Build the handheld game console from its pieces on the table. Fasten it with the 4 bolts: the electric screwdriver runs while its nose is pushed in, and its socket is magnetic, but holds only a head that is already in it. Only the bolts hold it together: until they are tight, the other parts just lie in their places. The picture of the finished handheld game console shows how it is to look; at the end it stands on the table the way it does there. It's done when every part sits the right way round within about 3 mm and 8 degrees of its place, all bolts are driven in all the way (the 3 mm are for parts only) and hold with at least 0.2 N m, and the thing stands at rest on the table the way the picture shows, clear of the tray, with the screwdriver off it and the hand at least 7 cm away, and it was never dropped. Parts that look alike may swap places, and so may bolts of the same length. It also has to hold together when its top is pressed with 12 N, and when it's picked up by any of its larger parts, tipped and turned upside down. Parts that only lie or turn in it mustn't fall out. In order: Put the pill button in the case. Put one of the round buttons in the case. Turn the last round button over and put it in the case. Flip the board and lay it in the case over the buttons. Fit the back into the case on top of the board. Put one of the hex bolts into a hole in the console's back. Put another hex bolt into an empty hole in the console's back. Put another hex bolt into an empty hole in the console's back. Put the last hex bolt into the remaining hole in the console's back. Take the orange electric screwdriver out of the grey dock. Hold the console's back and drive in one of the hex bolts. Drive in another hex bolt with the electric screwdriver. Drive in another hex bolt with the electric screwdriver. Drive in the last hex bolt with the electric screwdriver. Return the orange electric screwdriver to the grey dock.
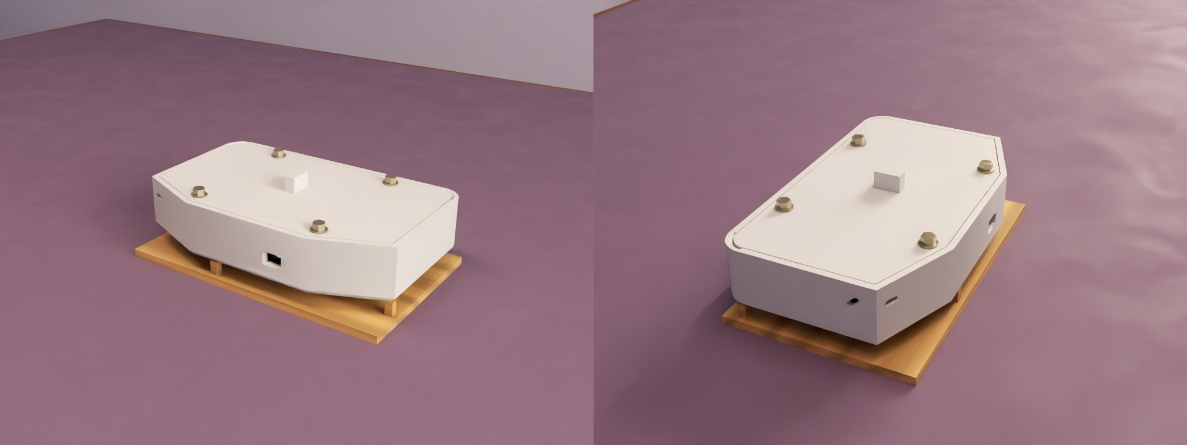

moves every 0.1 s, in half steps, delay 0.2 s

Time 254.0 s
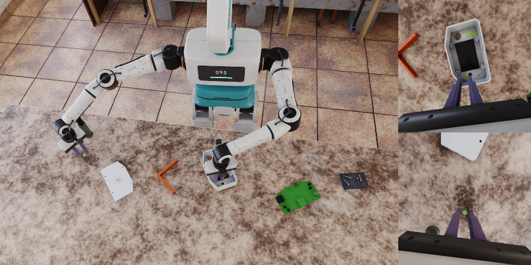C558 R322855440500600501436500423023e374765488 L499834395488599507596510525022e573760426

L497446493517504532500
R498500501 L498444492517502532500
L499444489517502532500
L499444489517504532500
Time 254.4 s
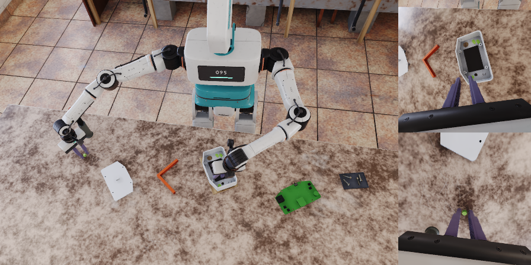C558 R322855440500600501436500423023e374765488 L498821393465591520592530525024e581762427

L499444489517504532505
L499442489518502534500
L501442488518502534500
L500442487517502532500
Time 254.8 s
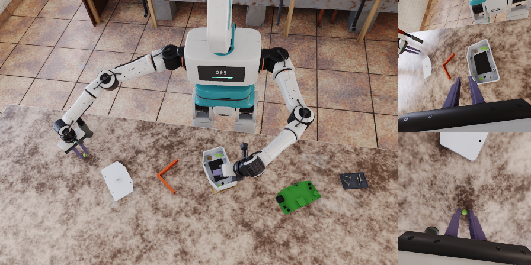C558 R322856440500600501436500423023e374765488 L498808391444576533583549528024e583764428

L499442487517502532497
L499442487517502532500
L499444487514502531500
L498456492511502524507
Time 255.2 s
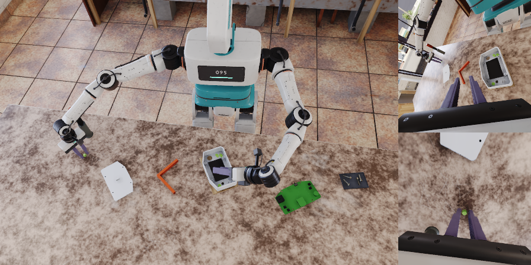C558 R322856440500600501436500423023e374765488 L498795388428555542569564534029e580766427

L497472495508502516500
L498486496504500509500
L500496500
hold
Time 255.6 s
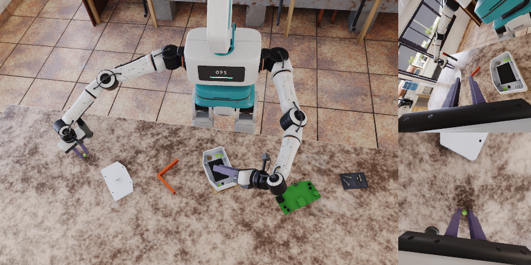C558 R322856440500600501436500423023e374765488 L498788387422542546560570538026e576766427

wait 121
R500500500500500500494
hold
hold
hold
R500500500500500500494
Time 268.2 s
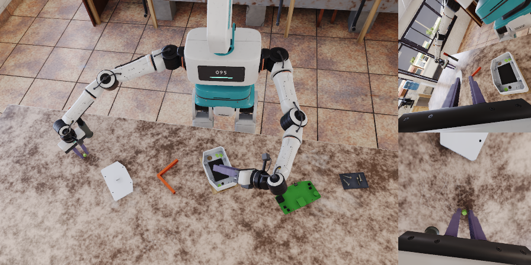C558 R322856440500600501436500423022e374765488 L498788387422542546560570538026e576766427

hold
R500500500498500501496
hold
R500498500500500500496
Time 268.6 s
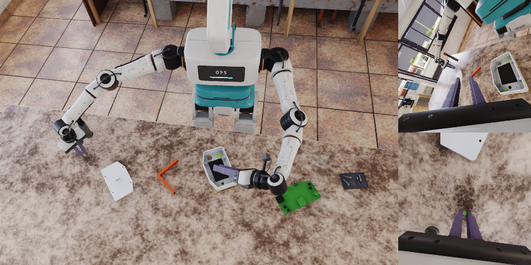C558 R322856440500600500436500423012e374764489 L498788387422542546560570538026e576766427

R502490499
R507478497498500496500
R518460496496500491500
R538450491491502485500
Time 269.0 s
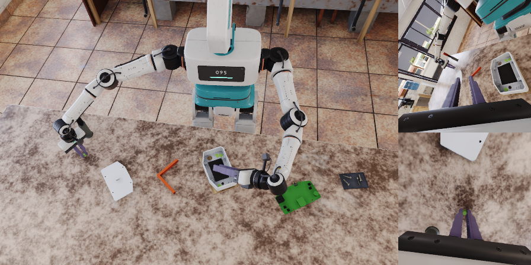C558 R322854440500600500436500423012e373763490 L498788387422542546560570538026e576766427

R563448484486504475500
R581452480484504470500
R591458478483502468500
R596462475483502468500
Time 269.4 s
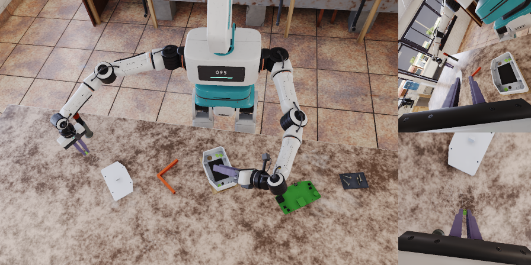C558 R333843437514599491435502424012e371759500 L498788387422542546560570538026e576766427

R598466474484502466500
R599470476484502466500
R599472476482504466500
R601472475482504466500
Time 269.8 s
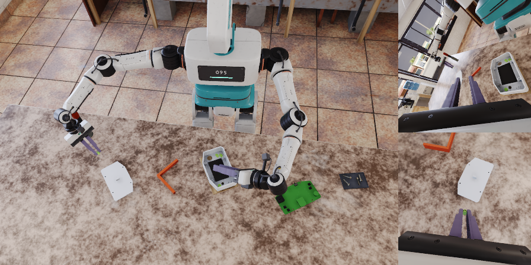C558 R354835431536591479435508425012e370759508 L498788387422542546560570538026e576766427

R601472475484502466500
R601472475484502466500
R599472476484502466500
R599472476484502466500
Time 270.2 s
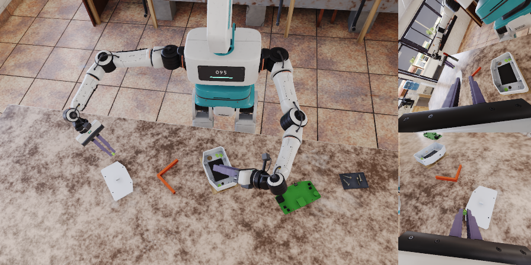C558 R376829426556576467436515425012e369759515 L498788387422542546560570538026e576766427

R597474477485504467500
R597474477485504467500
R596474475484502466500
R596474475484500466500
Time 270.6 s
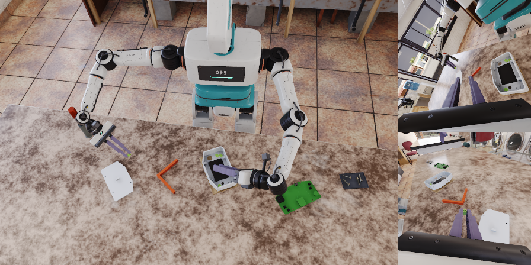C558 R398822421572556458439522424012e369759517 L498788387422542546560570538026e576766427

R596474475485502467500
R595474476485502467500
R593476477485500467500e500506462
R593476477485500467500
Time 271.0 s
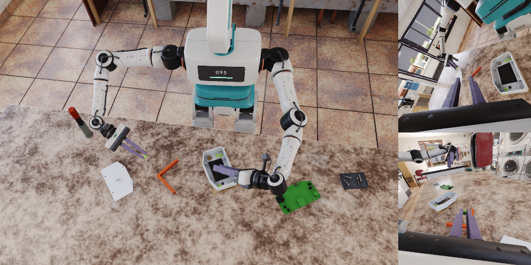C558 R420816415582530452444527422012e369761513 L498788387422542546560570538026e576766427

R591474478485502467500e505514449
R591476478485502467500 L495502503
R590472476485500467500 L482502508
R591474478485500467500e519536432 L465512519
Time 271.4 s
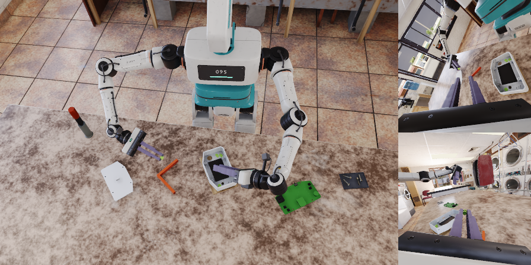C558 R441810410587503450452531418012e371765502 L498788387422542546560570538026e576766427

R589474478485500467500 L446526532
R587472477486500469500 L437536536
R578474479486500471500 L439536535500500500500
R565478483488500475500 L450532530
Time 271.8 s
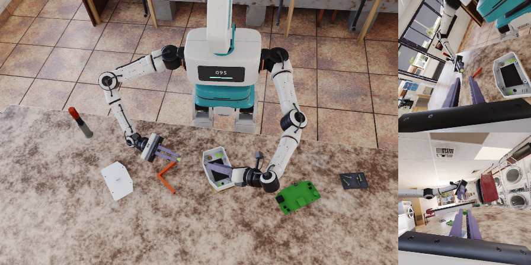C558 R461804405584476452460532414012e376774486 L488792392422542546560570538026e577772427

R547484487493500481500e530530460 L464522521e496510502
R527490492498500490500 L476514515
R510496498498500496500 L488506508
L495504503
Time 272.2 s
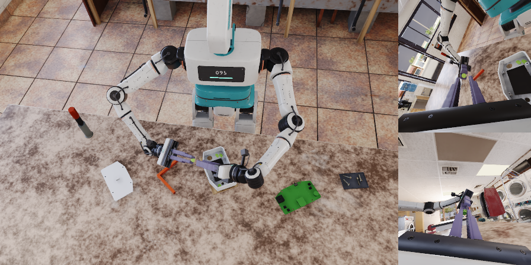C558 R474800401579458454466532412012e383782477 L478798398422542546560570538026e576775428

R500500500
hold
hold
hold
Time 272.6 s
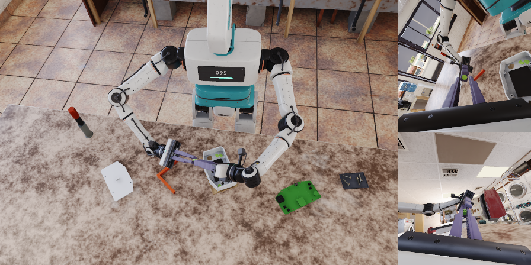C558 R474800401578458455466532412012e383782477 L477799398422542546560570538026e575775428

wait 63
L498500501
L495502503
L492506506
L490506507
L492504506
